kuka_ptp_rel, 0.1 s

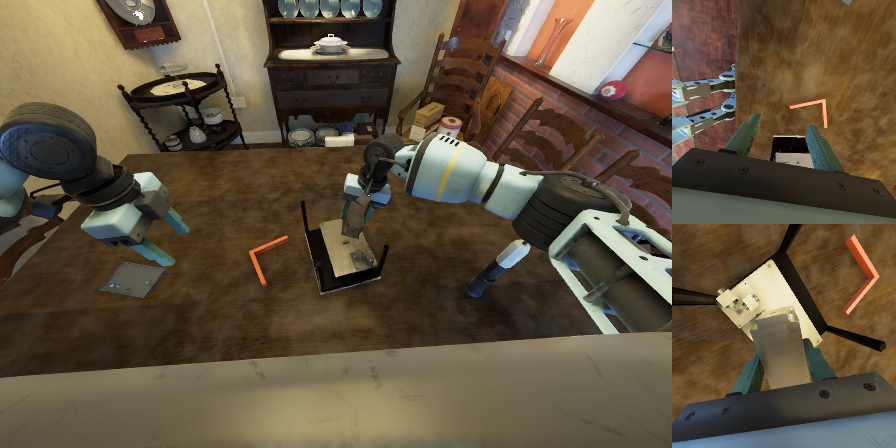R joints 94 23 -85 75 -92 75 -120, 557 -81 163, -1 26 -97, 17 95 25, 50. L joints 110 65 -86 120 98 -89 -34, 403 283 289, 0 -11 -99, 100 0 0, 63. Torso joints 476. Base. Camera 142 -5 633, 64 -4 -77, -6 -100 0

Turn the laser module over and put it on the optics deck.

R: PTP_REL {A1 -0.09, A2 -2.47, A3 -1.87, A4 -3.55, A5 -1.67, A6 0.60, A7 -5.82}
R: GRIP(39.8)
L: PTP_REL {A1 0.31, A2 0.11, A3 -0.06, A4 0.36, A5 -0.76, A6 -1.12, A7 0.24}
